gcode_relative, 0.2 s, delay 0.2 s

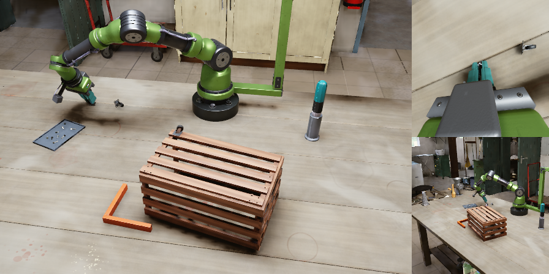R 42 -464 27, -46 11 -88, 25 97 -1, 9. Camera 1207 175 805, -78 -14 -61, -16 99 -1

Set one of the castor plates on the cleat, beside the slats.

G91 G1 X0.0 Y0.3 Z5.0 A0.0 B0.0 C0.0 S6.4
